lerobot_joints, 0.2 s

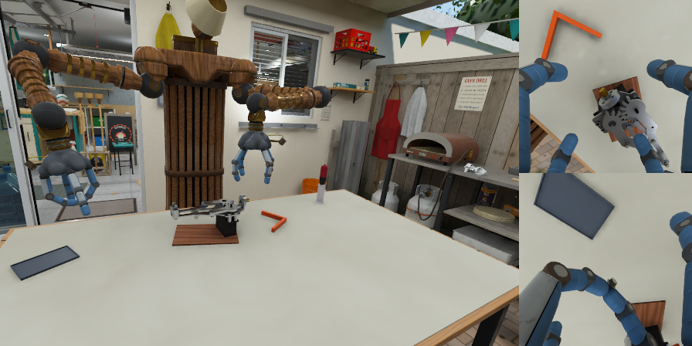R joints 73 101 -116 104 103 -53 -90, 624 -470 173, 10 17 -98, -41 90 12, 0, tips 0 -8 163, 115 0 177, 0 9 163, -116 0 177. L joints 44 91 -97 117 84 -81 -88, 614 135 243, 8 -1 -100, 95 31 7, 139, tips 0 84 179, 78 0 179, 0 -75 179, -76 0 179. Torso joints 353. Base. Camera 1549 -221 540, -89 36 -27, 36 93 7
{"right_j1.pos": 72.6, "right_j2.pos": 101.4, "right_j3.pos": -116.0, "right_j4.pos": 104.3, "right_j5.pos": 103.2, "right_j6.pos": -52.8, "right_j7.pos": -90.5, "right_grip.pos": 0, "right_thumb_x.pos": 0.0, "right_thumb_y.pos": -8.3, "right_thumb_z.pos": 163.3, "right_index_x.pos": 115.2, "right_index_y.pos": -0.4, "right_index_z.pos": 177.0, "right_middle_x.pos": 0.1, "right_middle_y.pos": 9.1, "right_middle_z.pos": 163.4, "right_ring_x.pos": -116.1, "right_ring_y.pos": 0.4, "right_ring_z.pos": 176.9, "left_j1.pos": 43.9, "left_j2.pos": 91.3, "left_j3.pos": -96.6, "left_j4.pos": 117.5, "left_j5.pos": 83.5, "left_j6.pos": -81.3, "left_j7.pos": -87.8, "left_grip.pos": 71, "left_thumb_x.pos": 0.0, "left_thumb_y.pos": 83.9, "left_thumb_z.pos": 179.3, "left_index_x.pos": 77.8, "left_index_y.pos": -0.5, "left_index_z.pos": 179.4, "left_middle_x.pos": 0.1, "left_middle_y.pos": -74.6, "left_middle_z.pos": 179.0, "left_ring_x.pos": -75.6, "left_ring_y.pos": 0.2, "left_ring_z.pos": 179.1, "t1.pos": 352.6, "forward.pos": 0.0, "left.pos": 0.0, "turn_left.pos": 0.0}

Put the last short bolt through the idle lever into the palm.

{"right_j1.pos": 73.2, "right_j2.pos": 101.5, "right_j3.pos": -115.2, "right_j4.pos": 108.3, "right_j5.pos": 104.1, "right_j6.pos": -48.1, "right_j7.pos": -72.3, "right_grip.pos": 0, "right_thumb_x.pos": 0.0, "right_thumb_y.pos": 1.6, "right_thumb_z.pos": 155.0, "right_index_x.pos": 115.6, "right_index_y.pos": -0.4, "right_index_z.pos": 177.0, "right_middle_x.pos": 0.1, "right_middle_y.pos": -4.1, "right_middle_z.pos": 152.3, "right_ring_x.pos": -115.8, "right_ring_y.pos": 0.4, "right_ring_z.pos": 177.0, "left_j1.pos": 50.8, "left_j2.pos": 91.1, "left_j3.pos": -95.7, "left_j4.pos": 119.2, "left_j5.pos": 87.5, "left_j6.pos": -82.0, "left_j7.pos": -91.9, "left_grip.pos": 62, "left_thumb_x.pos": 0.0, "left_thumb_y.pos": 74.9, "left_thumb_z.pos": 179.3, "left_index_x.pos": 66.8, "left_index_y.pos": -0.5, "left_index_z.pos": 179.4, "left_middle_x.pos": 0.1, "left_middle_y.pos": -62.6, "left_middle_z.pos": 179.0, "left_ring_x.pos": -63.6, "left_ring_y.pos": 0.2, "left_ring_z.pos": 179.1, "t1.pos": 348.7, "forward.pos": -0.1, "left.pos": -0.1, "turn_left.pos": 0.0}
